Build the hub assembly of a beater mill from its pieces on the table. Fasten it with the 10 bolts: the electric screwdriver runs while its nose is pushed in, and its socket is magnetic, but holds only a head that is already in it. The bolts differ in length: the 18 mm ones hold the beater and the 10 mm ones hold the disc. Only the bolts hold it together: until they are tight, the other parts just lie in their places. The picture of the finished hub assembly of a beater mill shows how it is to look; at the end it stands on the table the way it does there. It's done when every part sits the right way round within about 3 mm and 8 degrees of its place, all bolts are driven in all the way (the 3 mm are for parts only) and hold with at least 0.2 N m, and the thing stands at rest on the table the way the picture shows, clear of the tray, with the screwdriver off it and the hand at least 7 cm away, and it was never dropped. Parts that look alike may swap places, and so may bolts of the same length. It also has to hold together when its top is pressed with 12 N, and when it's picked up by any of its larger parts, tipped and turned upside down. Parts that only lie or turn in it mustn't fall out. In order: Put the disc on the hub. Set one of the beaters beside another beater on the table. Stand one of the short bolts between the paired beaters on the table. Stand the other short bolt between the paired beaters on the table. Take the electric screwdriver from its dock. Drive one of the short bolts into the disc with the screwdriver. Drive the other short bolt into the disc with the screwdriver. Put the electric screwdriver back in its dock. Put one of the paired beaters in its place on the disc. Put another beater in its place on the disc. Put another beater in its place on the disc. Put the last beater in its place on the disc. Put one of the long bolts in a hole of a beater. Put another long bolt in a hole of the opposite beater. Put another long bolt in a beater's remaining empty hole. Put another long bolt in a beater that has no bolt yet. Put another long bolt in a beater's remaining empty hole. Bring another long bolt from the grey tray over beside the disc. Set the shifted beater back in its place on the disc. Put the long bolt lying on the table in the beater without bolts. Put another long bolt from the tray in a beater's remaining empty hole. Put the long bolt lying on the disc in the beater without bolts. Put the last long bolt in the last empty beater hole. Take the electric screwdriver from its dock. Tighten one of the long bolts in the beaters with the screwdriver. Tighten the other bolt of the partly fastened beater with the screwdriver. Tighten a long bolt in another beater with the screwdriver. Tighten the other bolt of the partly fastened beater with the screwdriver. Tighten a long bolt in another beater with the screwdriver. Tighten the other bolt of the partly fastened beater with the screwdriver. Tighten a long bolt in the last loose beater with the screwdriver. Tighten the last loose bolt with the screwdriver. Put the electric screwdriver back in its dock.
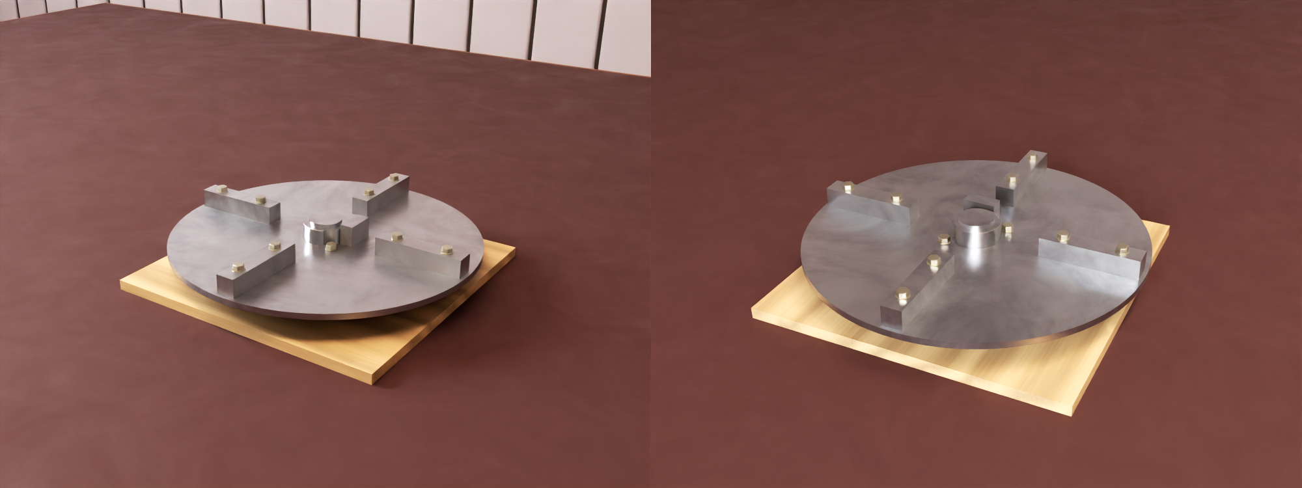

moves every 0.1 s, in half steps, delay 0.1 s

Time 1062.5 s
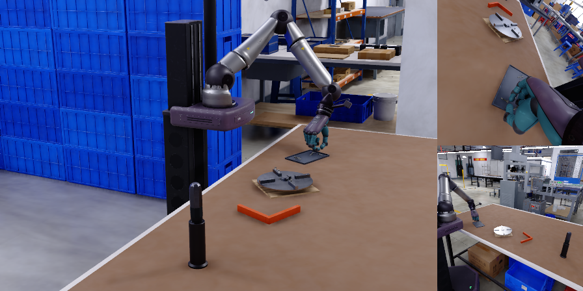C517 R592672778513599497422509438000t518537606i519557608m506543574r490540566l479539560e559555838

hold
R497498499
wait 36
R497504495
R493508490
R493512486
R492514484
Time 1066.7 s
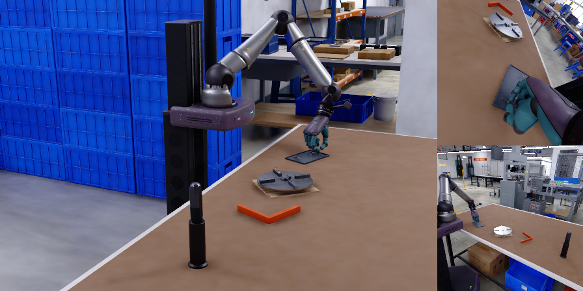C517 R592673777513599497422509438000t518537606i519557608m506543574r490540566l479539560e560555838

R494514487
R496514493500498500500
R498510497
R499506498
R499502498
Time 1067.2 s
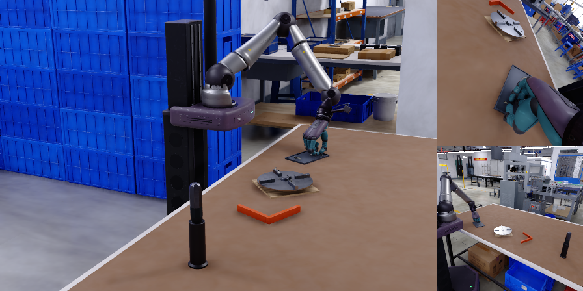C517 R591676775513599497422508438000t518537606i519557608m506543574r490540566l479539560e562557837

hold
hold
hold
Ri499500501
hold
hold
hold
hold
Ri500501501
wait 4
Ri499501502
R497498499
Rt500504500i500496501
R497498499i501495500
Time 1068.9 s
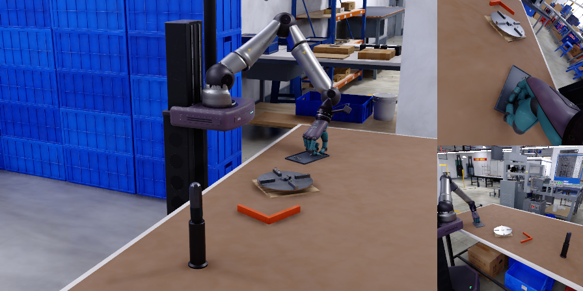C517 R591676775513599497422508437000t518537606i518557608m506543574r490540566l479539560e562557837

Rt500504500i501494499
Rt500503500
Rt500500499i500498499
Rm500500498r500500498l500500498
Rm500500497
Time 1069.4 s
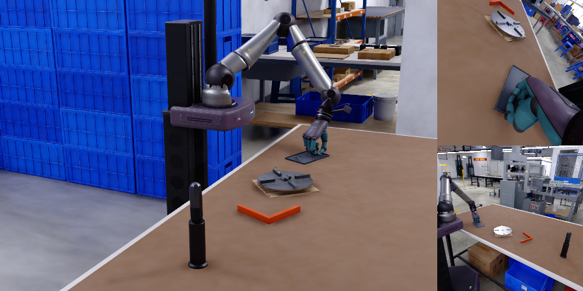C517 R591676775513599497422509437000t518540607i519553609m506543574r490540566l479539560e562557837

Ri500499499r500500498
Rm500500498r500500498l500501499
hold
R498496501
R498492501l500500499
R498486501
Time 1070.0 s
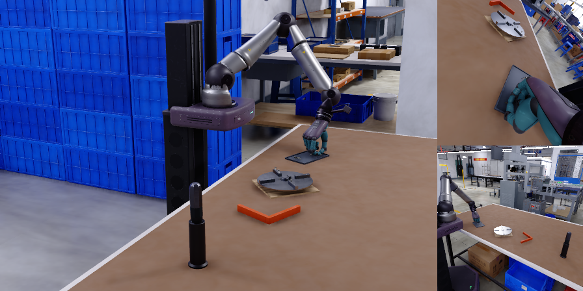C517 R591676775513599497422508437000t518539606i519552608m507543571r490540563l479540557e562557837

R497482499
R499480498
R499476498
R497474499
R497480499
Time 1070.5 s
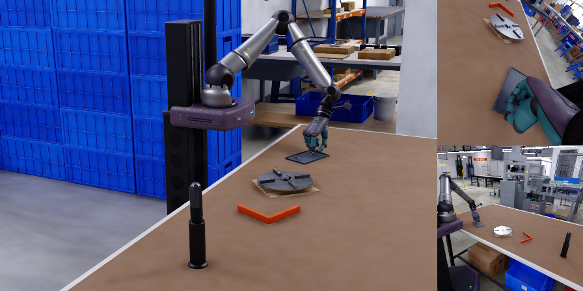C517 R591672775513599497422509437000t518539606i519552608m507543571r490540563l479540556e560555837

hold
hold
hold
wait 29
Rt500502499
hold
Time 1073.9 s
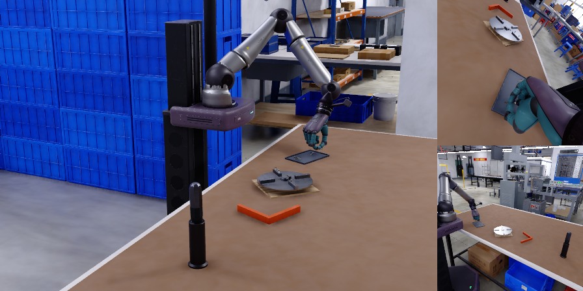C517 R591670775513599497422509437000t518539606i519552608m507543571r490540563l479540556e559553837

hold
hold
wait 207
R496496498
R494488492501500502500
R491478482503498505500
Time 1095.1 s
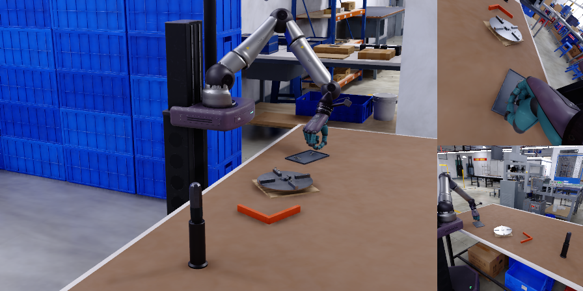C517 R591670775513599497422508437000t518539606i519552608m507543571r490540563l479540556e558553837

R487468466506494513500
R481462450511490519500
R477462434513486527500
R473464427517482532500
R473470424518482534500
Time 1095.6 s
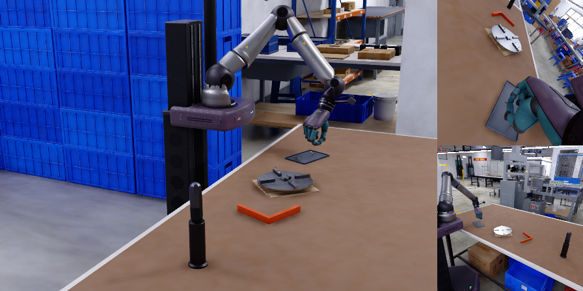C517 R587663765500600504426503433000t518539606i519552608m507543571r490540563l479540556e559550830

R473474424518482534500
R472478422518482534500
R471480421518482534500
R471482421518482534500
R471484421517482532500
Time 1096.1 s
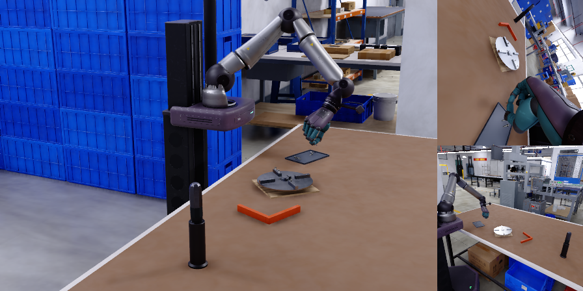C517 R581657749472595516437495423000t518539606i519552608m507543571r490540563l479540556e565551816

R469488422517482532500
R469488425517482532500
R470490426518482534500
R473490427518482534500
R472494430517482532500
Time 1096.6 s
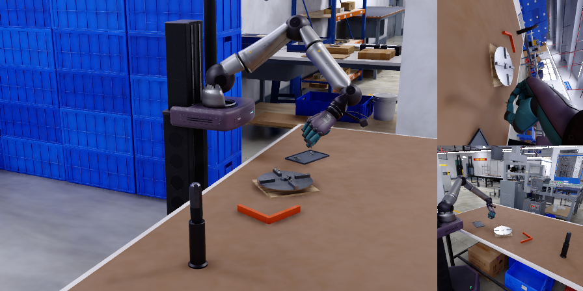C517 R573654732447581523450491414000t518539606i519552608m507543571r490540563l479540556e571558803

R472496430517482532500
R471498428517482532500
R470498424517482532500
R469500422517482532500
R469502422518482534500
